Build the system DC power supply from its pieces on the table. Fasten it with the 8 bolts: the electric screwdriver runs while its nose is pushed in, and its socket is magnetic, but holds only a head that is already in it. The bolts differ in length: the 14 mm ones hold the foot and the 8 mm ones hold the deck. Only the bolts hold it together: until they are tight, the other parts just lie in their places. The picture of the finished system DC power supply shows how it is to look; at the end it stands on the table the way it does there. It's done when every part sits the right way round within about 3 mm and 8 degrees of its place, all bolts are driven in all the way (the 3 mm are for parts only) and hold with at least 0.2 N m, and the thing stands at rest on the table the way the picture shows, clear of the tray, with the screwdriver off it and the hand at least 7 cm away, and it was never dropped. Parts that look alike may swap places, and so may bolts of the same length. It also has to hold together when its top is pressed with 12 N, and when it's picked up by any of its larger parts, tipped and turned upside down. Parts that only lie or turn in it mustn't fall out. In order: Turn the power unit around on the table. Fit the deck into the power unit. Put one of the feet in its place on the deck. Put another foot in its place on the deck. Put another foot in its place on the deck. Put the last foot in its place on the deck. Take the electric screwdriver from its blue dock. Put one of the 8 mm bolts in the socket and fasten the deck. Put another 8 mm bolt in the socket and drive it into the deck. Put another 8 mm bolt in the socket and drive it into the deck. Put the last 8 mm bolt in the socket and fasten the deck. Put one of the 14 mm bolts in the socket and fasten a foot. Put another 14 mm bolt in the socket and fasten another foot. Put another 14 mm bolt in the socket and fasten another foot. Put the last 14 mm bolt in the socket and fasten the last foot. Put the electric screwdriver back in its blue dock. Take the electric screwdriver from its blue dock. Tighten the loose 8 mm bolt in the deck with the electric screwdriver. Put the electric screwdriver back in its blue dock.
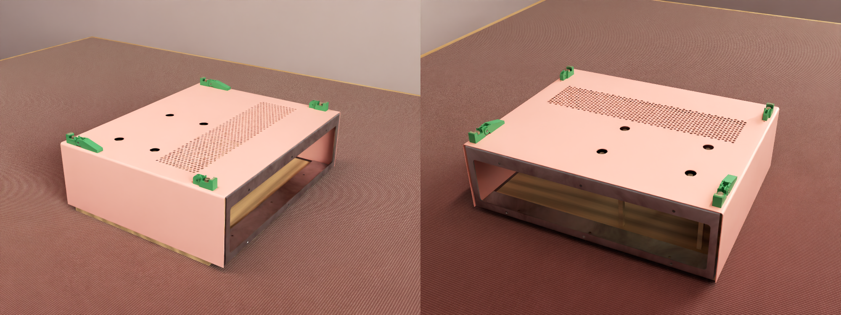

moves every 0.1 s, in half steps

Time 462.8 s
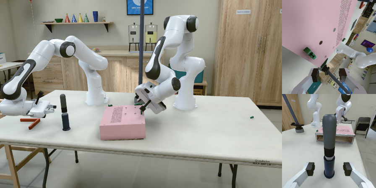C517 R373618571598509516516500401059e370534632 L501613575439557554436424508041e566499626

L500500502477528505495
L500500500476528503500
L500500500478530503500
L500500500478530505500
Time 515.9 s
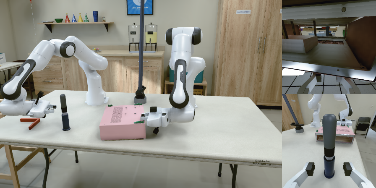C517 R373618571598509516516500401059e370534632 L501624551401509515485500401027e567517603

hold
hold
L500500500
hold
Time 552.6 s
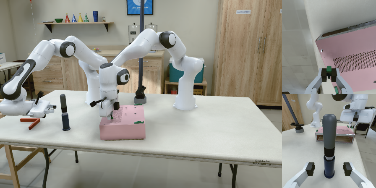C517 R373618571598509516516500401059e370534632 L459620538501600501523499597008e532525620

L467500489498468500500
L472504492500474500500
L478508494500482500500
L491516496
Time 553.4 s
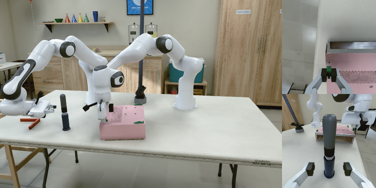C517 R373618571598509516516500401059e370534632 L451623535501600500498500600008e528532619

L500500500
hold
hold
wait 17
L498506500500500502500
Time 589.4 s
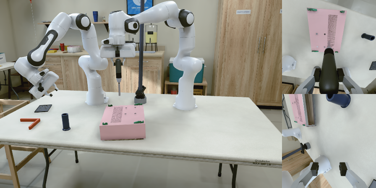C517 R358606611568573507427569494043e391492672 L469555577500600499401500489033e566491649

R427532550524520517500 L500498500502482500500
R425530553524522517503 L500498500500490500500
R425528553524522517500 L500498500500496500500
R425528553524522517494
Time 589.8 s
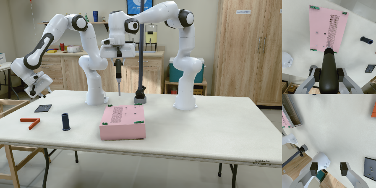C517 R342612622560579510421558519046e387494671 L469555577500600500401500483033e566491648

R428528554524522517500
R430530556524524517500e484512483
R433534557522524518500
R436536557522524518500
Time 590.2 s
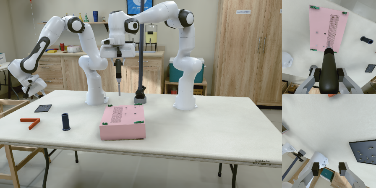C517 R327619634552584514420542543040e383496668 L469555577500600500401500483033e566491648

R438534556523524520500
R444534555523524520500
R446534555520524518500
R448534552520524518500
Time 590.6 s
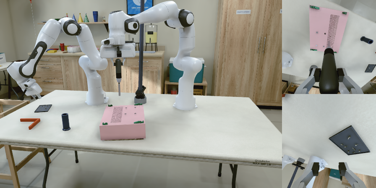C517 R315626646544588519426524563040e378500664 L469555577500600500401500483033e566491648

R449532550520524518500
R453532547518524519500
R458530544516522517500
R466524534514518515500
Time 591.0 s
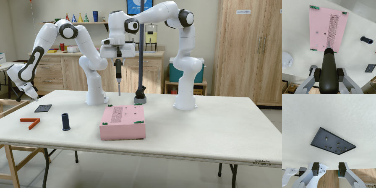C517 R305633656536590523437505577040e373504660 L469555577500600500401500483033e566491648

R476518522508512510500
R486510511506508507500
hold
R500500500
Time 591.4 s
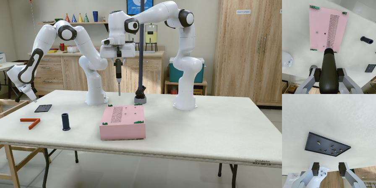C517 R303635659534591525441500581040e372506658 L469555577500600500401500483033e566491648

hold
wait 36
R500500500500500500503
R502502502500502502500
R504504501501506504494
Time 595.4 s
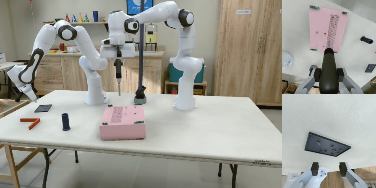C517 R303635659533591525442499581043e372506658 L469555577500600500401500483033e566491648

R507506503500512508500
R509506504500518510486
R511508506499522515500
R514512507499526516493
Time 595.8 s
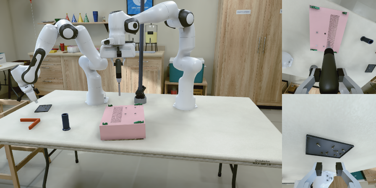C517 R305637660528594520454495589022e374504659 L469555577500600500401500483033e566491648

R516512509500528518500
R515512511498530519494
R514510509498530517500
R514510509497530515496
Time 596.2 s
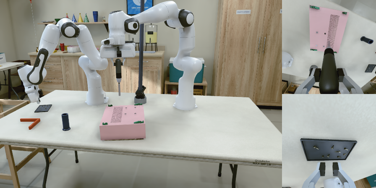C517 R308639662520597514477491597011e376502661 L469555577500600500401500483033e566491648

R514510507497528515500
R516512509497528515500
R516512507495530515500
R516512507495530515500
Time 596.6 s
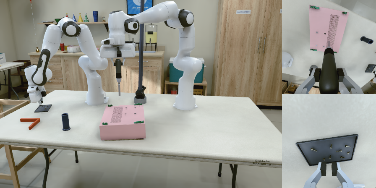C517 R311641663511599507501493600011e378501662 L469555577500600500401500483033e566491648

R514512509495530513500
R514510509495528513503
R512508510494526511500
R511508506494520510500
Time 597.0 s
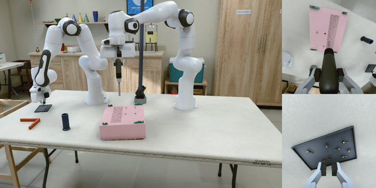C517 R314643665502600501522498598014e378500664 L469555577500600500401500483033e566491648

R507506505497514505500
R505504503498510502495
hold
hold
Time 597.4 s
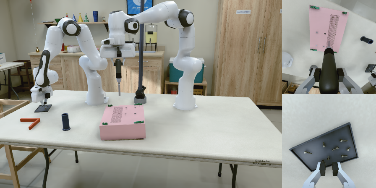C517 R315644666500600500528500596008e377500664 L469555577500600500401500483033e566491648

R500500498500500500504
hold
R500500500
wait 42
R500502500
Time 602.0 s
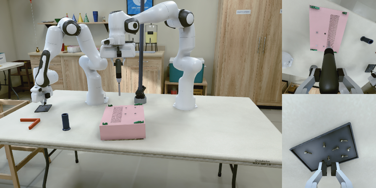C517 R315644666500600500528500596008e377500664 L469555577500600500401500483033e566491648

R500506500
R500512500
R502518498
R502524498
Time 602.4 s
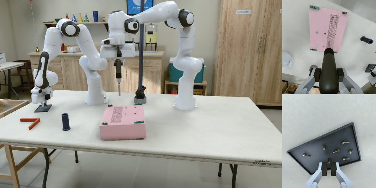C517 R315647665500600500528500596008e375502663 L469555577500600500401500483033e566491648

R502524500
R500518502
R500510500
R500504498
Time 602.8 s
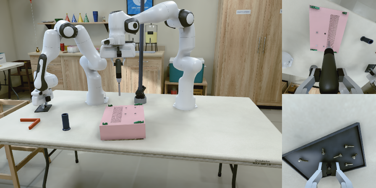C517 R315651665500600500528500596008e372504661 L469555577500600500401500483033e566491648

R498504500
R500504502
R500504502
R500504500
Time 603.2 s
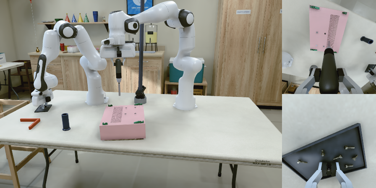C517 R315651666500600500528500596008e371505661 L469555577500600500401500483033e566491648

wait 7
R500500498500500500492
hold
hold
hold
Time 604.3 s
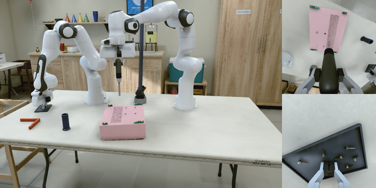C517 R315651665500600500528500596002e371505661 L469555577500600500401500483033e566491648

hold
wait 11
R500500500500500500514
R500500500500500500508
hold
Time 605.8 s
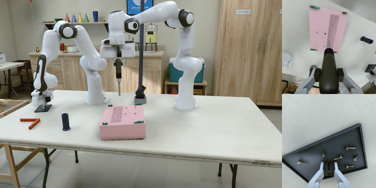C517 R315651665500600500528500596002e371505661 L469555577500600500401500483033e566491648

hold
R500498500
R502494500
R502492500
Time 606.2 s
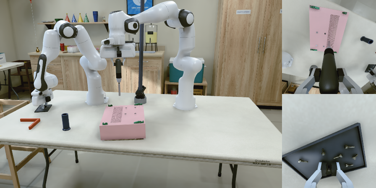C517 R315651665500600500528500596010e371505661 L469555577500600500401500483033e566491648

hold
hold
R502500500
hold
R502502500
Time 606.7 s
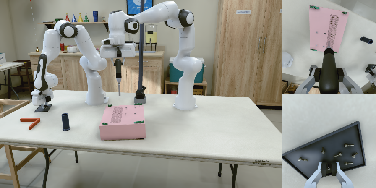C517 R316650665500600500528500596010e372504661 L469555577500600500401500483033e566491648

R500504500
R500506500
hold
hold
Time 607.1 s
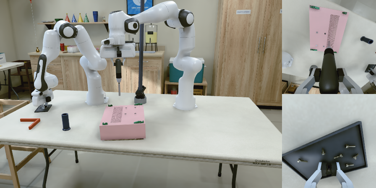C517 R316651665500600500528500596010e371505661 L469555577500600500401500483033e566491648

hold
R500500500500500500490
hold
hold
hold
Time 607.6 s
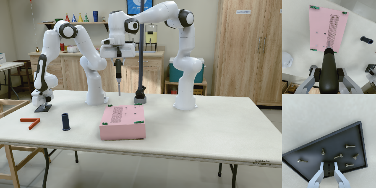C517 R316651665500600500528500596002e371505661 L469555577500600500401500483033e566491648

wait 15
R500498500
R500488500
R503476493
R513464477500498492500
